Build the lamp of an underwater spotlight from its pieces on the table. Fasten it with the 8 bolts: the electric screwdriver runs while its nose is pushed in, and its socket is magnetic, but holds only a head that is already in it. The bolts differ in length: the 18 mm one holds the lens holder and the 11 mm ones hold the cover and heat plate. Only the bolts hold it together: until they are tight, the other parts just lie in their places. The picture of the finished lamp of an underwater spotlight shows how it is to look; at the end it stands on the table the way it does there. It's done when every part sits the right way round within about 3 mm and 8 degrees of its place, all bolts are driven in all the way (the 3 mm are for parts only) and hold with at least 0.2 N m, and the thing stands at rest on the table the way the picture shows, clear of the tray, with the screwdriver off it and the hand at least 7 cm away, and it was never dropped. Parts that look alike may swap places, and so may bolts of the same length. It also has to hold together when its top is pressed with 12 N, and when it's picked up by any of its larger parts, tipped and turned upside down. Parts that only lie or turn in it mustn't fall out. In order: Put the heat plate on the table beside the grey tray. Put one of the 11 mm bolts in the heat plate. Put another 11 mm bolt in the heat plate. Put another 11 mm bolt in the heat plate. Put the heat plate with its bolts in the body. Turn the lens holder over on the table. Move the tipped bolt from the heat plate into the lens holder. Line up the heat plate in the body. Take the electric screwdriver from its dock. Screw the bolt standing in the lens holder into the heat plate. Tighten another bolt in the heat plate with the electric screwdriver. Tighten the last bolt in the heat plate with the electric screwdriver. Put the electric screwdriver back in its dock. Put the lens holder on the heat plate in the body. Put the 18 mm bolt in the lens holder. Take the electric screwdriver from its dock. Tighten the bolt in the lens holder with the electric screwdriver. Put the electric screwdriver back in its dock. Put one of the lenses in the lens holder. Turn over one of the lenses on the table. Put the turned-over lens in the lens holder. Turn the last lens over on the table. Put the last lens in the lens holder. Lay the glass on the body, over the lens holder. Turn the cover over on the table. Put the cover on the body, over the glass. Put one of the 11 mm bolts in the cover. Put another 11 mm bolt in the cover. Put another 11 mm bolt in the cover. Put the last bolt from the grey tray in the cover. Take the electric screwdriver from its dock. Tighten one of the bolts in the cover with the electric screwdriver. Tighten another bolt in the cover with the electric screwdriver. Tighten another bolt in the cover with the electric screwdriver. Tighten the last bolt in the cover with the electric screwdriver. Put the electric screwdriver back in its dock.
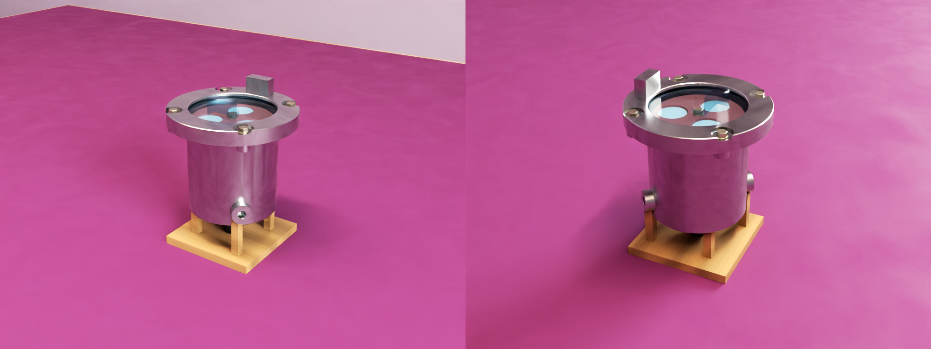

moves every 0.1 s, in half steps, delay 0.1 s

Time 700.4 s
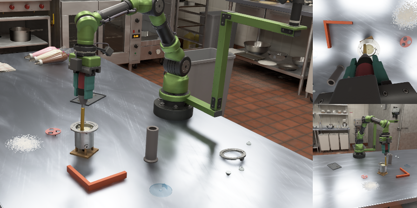C522 R446614548497599490421504562036e496548615

R500466504
R502476503
R500486500
hold
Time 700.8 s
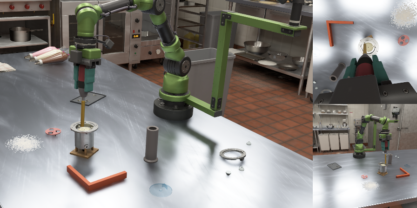C522 R447608549498599490422504562036e496548615

hold
hold
hold
hold
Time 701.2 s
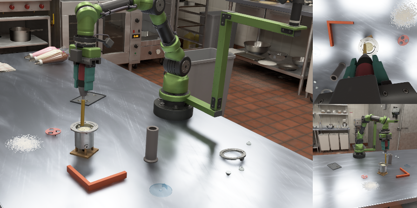C522 R447608549498599490422504562036e496548615

hold
hold
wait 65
R506500501502500499500
R516500502504500500500
